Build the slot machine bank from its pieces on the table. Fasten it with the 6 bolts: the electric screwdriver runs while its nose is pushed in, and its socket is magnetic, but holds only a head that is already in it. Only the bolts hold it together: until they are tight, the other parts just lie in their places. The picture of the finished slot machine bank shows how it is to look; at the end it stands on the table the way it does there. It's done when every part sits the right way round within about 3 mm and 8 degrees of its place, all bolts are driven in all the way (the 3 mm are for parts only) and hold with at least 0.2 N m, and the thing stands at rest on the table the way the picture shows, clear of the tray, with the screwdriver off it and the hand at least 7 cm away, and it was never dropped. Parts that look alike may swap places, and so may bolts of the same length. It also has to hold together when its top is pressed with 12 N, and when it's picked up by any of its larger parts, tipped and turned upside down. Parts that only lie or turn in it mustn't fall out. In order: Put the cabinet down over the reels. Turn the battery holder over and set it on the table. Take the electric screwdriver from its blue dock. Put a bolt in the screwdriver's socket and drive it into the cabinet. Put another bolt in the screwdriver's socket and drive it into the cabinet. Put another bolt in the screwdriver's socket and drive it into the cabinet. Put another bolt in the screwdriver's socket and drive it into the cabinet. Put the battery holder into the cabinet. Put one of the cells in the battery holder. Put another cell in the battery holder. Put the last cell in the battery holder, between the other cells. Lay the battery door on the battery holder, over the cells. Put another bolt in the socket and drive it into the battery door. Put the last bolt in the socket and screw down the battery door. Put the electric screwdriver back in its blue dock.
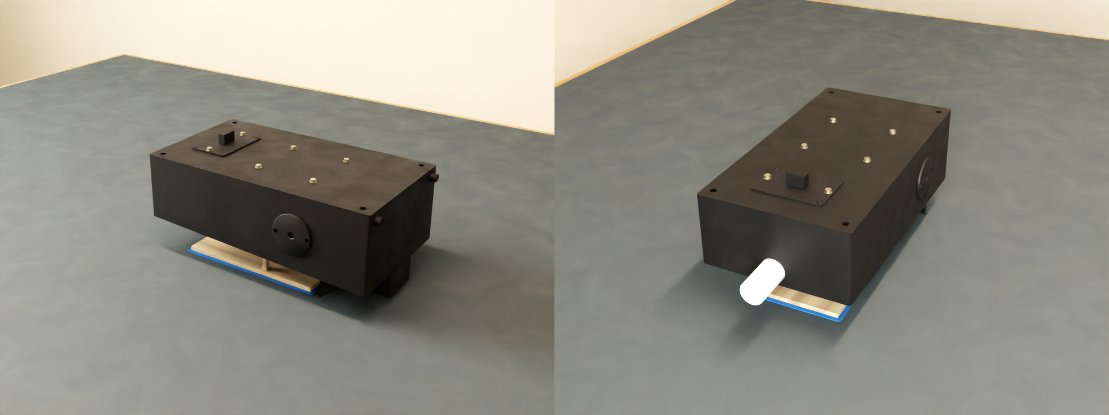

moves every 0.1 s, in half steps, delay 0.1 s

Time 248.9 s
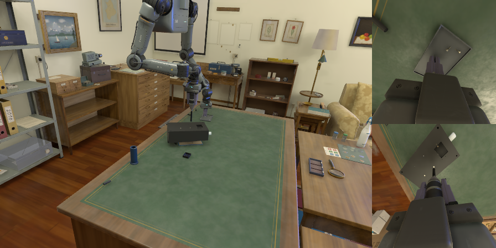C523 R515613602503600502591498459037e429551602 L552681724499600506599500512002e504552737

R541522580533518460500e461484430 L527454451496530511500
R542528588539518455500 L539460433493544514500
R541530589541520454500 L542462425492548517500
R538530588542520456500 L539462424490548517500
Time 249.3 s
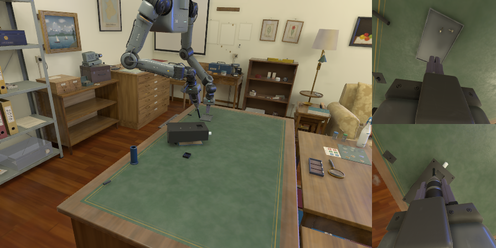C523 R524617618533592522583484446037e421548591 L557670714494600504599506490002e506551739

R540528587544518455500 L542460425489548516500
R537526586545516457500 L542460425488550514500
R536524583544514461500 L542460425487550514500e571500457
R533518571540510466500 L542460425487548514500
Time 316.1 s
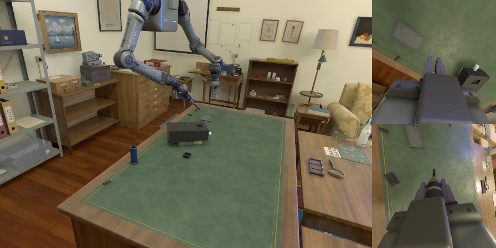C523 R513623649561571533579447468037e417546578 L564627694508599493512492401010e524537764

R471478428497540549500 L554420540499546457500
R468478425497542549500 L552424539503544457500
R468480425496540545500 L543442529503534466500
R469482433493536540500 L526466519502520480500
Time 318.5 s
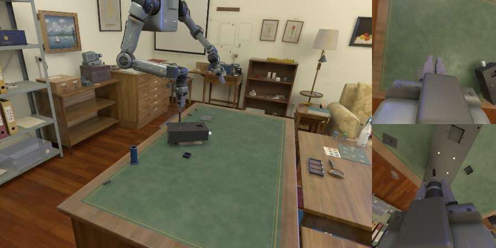C523 R497622614503600501560500420037e413552606 L582603707546587480461499408010e525512789

R500504500
R503504501
hold
R500500500
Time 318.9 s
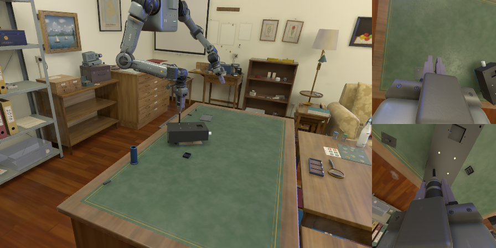C523 R497624614503600501560500420037e413551603 L582603707546587480461499408010e525512789

hold
hold
hold
hold
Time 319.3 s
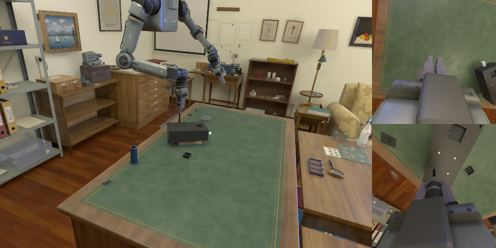C523 R497624614503600501560500420037e413551603 L582603707546587480461499408010e525512789

R502500499
R504502500
R503500501
R501498502
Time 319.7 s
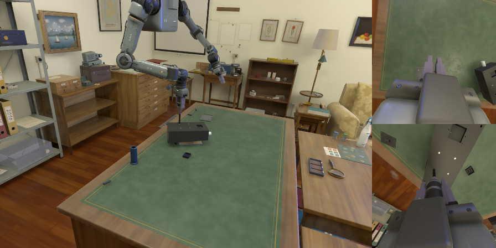C523 R497624614502600501560500420037e413552603 L582603707546587480461499408010e525512789

R499498503
R497498499
hold
R498500496
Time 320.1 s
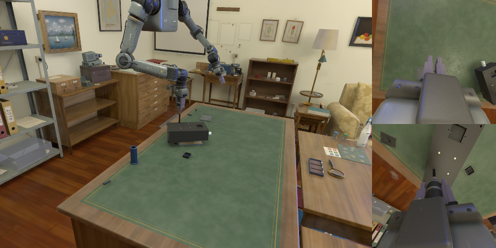C523 R496624614503600501560499420037e413551602 L582603707546587480461499408010e525512789

R501500497
R503498497
R504498498
R504498500
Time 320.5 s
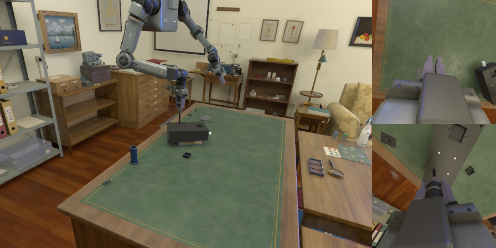C523 R497625614502600502560500420037e413551602 L582603707546587480461499408010e525512789

R503498503
R502498504
hold
R499498503
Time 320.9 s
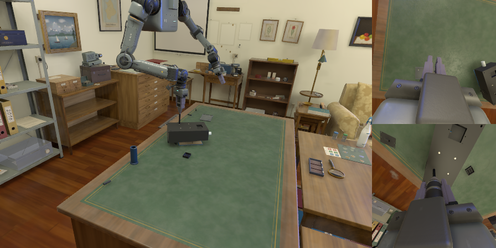C523 R497625614502600501560500420037e414552602 L582603707546587480461499408010e525512789

hold
R501498497
hold
hold
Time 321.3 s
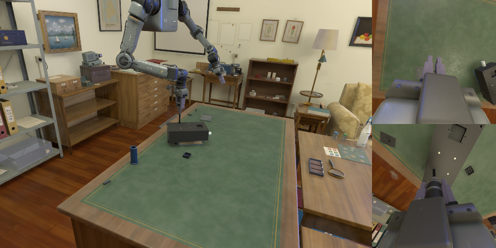C523 R497625614502600501560500420037e413551601 L582603707546587480461499408010e525512789

hold
hold
hold
R500500500
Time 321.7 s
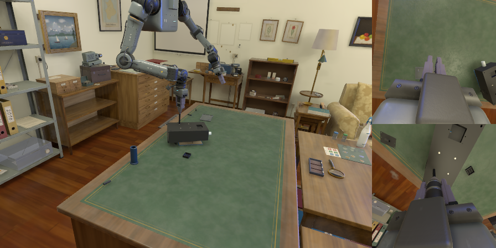C523 R497625614502600501560500420037e413551602 L582603707546587480461499408010e525512789

R500504500
R500506500
R500508500
R500508500
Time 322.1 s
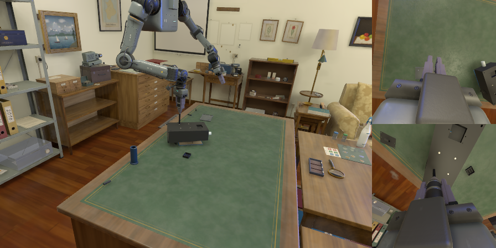C523 R497625614502600501560500420037e413551601 L582603707546587480461499408010e525512789

hold
R500506500
hold
R500506500
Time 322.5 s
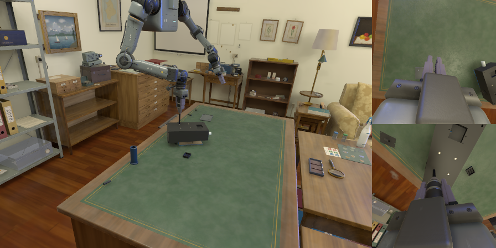C523 R497626614502600502560500420037e413551601 L582603707546587480461499408010e525512789

hold
hold
R500506500
R500508500
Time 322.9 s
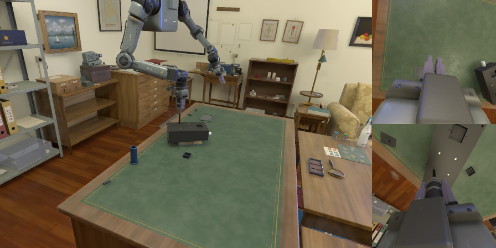C523 R497626614502600502560500420037e413551601 L582603707546587480461499408010e525512789

hold
R499508498
R499508498
hold
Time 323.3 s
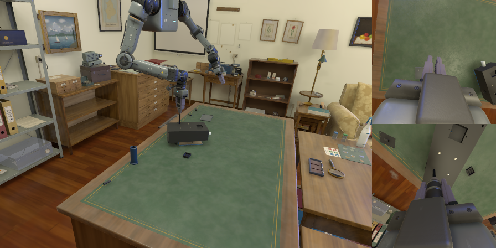C523 R497626614502600501560500420037e414551600 L582603707546587480461499408010e525512789

R499510498
hold
R499510498
hold
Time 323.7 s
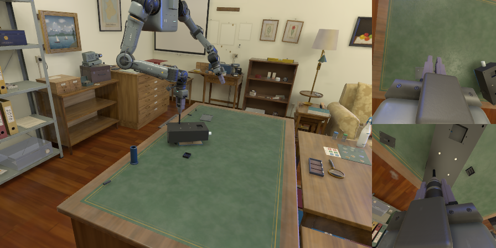C523 R497626614502600501560500420037e414551600 L582603707546587480461499408010e525512789

hold
R498510501
hold
R499510498
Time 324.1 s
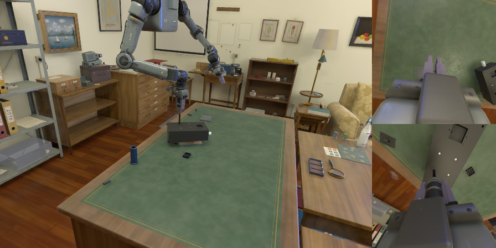C523 R497626614503600502560500420037e414551599 L582603707546587480461499408010e525512789

hold
hold
hold
hold
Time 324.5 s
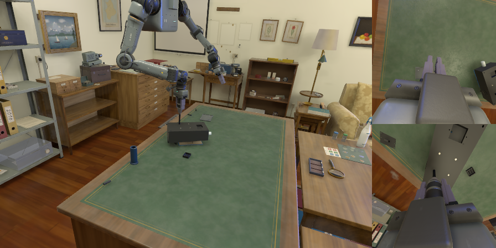C523 R497627614503600502560500420037e414551600 L582603707546586480461499408010e525512789

hold
hold
hold
hold
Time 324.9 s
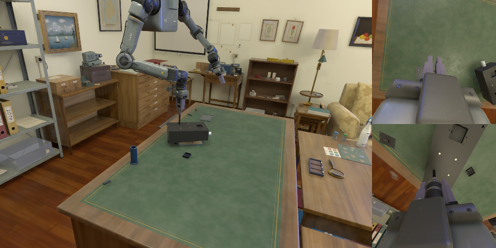C523 R497627615503600501560499420037e414551599 L582603707546587480461499408010e525512789

hold
hold
hold
hold
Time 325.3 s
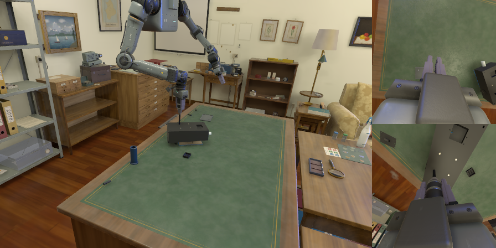C523 R497627614503600502561500420037e414551600 L582603707546586480461499408010e525512789

hold
hold
hold
hold
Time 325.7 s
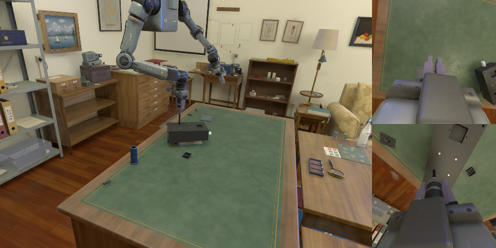C523 R497627614503600502560500420037e414551600 L582603707546587480461499408010e525512789

hold
hold
hold
hold
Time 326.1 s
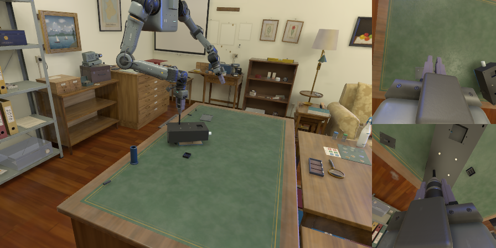C523 R497627614503600502560500420037e414551600 L582603707546587480461499408010e525512789

hold
hold
hold
hold
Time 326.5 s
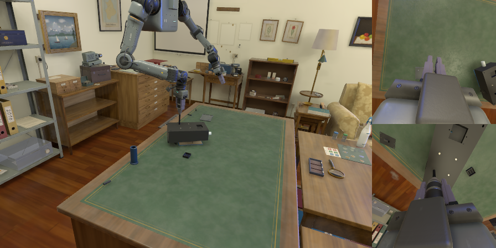C523 R497627614503600502560500420037e414551599 L582603707546587480461499408010e525512789

hold
hold
hold
hold
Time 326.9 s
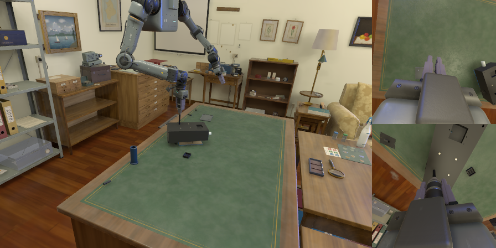C523 R497627614503600502560500420037e414551599 L582603707546587480461499408010e525512789

hold
hold
hold
hold
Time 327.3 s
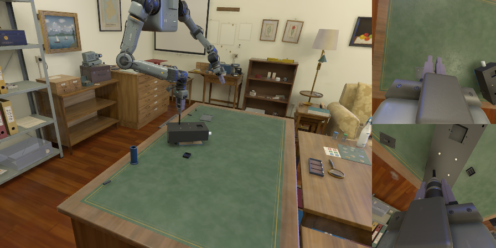C523 R497627614503600502560500420037e414551599 L582603707546587480461499408010e525512789

hold
hold
hold
hold
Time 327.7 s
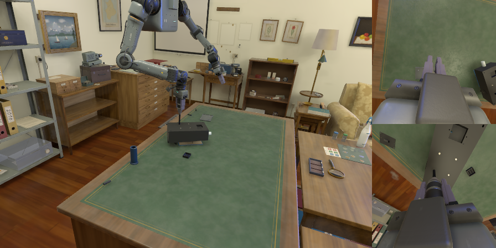C523 R497627614503600502560500420037e414551599 L582603707546587480461499408010e525512789

hold
hold
hold
hold
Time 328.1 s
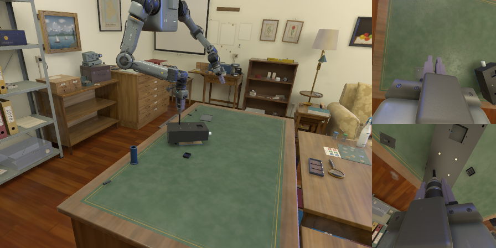C523 R497627614503600502560500420037e414551599 L582603707546587480461499408010e525512789

hold
hold
hold
hold
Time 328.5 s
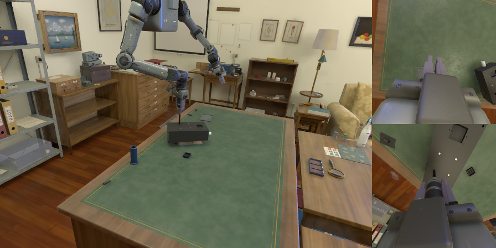C523 R497627614503600502560500420037e414551599 L582603707546587480461499408010e525512789

hold
hold
hold
hold
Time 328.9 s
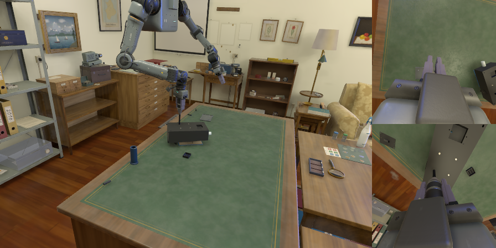C523 R497627614503600502560500420037e414551599 L582603707546587480461499408010e525512789

hold
hold
hold
hold
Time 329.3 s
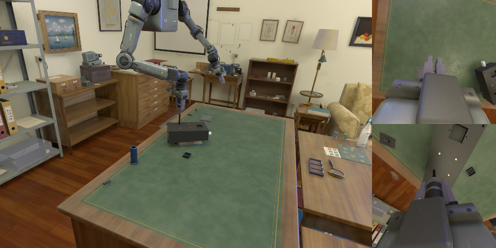C523 R497627614503600502560500420037e414551599 L582603707546587480461499408010e525512789

hold
hold
hold
hold
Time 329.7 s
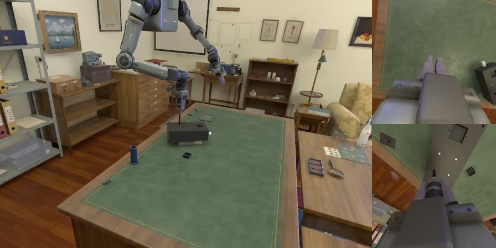C523 R497627614503600502560500420037e414551599 L582603707546587480461499408010e525512789

hold
hold
hold
hold
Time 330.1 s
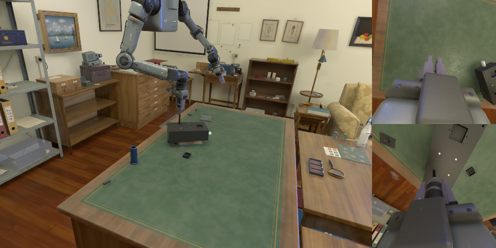C523 R497627614503600502560500420037e414551599 L582603707546587480461499408010e525512789

hold
hold
hold
hold
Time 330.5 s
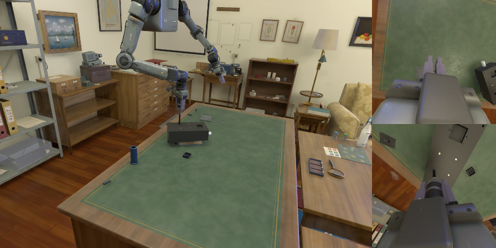C523 R497627614503600502560500420037e414551599 L582603707546587480461499408010e525512789

hold
hold
hold
R497494499
